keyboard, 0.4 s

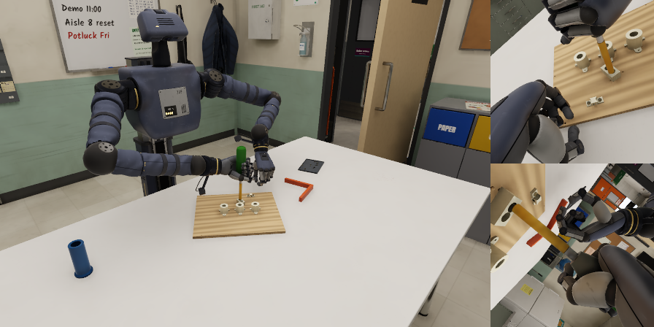R 38 484 975, 91 12 -39, 37 13 92, 0, tips 37 65 102, 20 35 73, 6 33 72, -9 29 69, -21 28 68. L 49 584 1098, -16 99 -6, -33 0 94, 4, tips 18 -33 106, 18 -61 108, 6 -44 74, -10 -40 66, -21 -39 59. Camera 624, 0 41 91, 100 0 0

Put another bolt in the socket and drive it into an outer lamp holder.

L> x1
